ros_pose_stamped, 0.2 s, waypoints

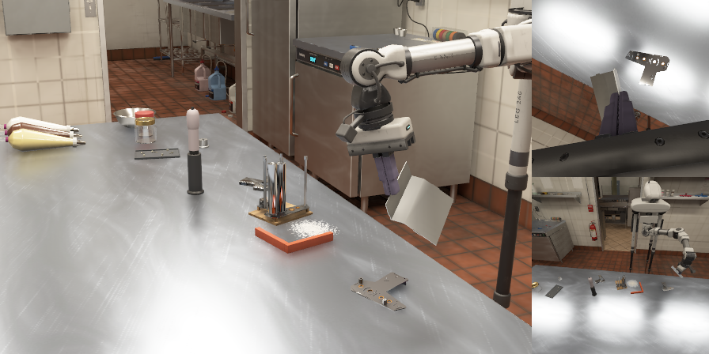R 772 279 239, -23 13 -97, 59 -77 -24, 0. Base. Camera 1420 1350 648, -34 -89 -30, -93 36 -1
pose: {position: {x: 0.7724, y: 0.2790, z: 0.2389}, orientation: {x: -0.937, y: -0.323, z: 0.088, w: 0.098}}
gripper: {position: 0.0002}
base: {forward: 0.0000, left: 0.0000, turn_left: 0.000}

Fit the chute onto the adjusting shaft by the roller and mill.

pose: {position: {x: 0.7753, y: 0.2214, z: 0.2383}, orientation: {x: -0.912, y: -0.385, z: 0.138, w: 0.015}}
gripper: {position: 0.0000}
base: {forward: 0.0001, left: -0.0001, turn_left: 0.000}
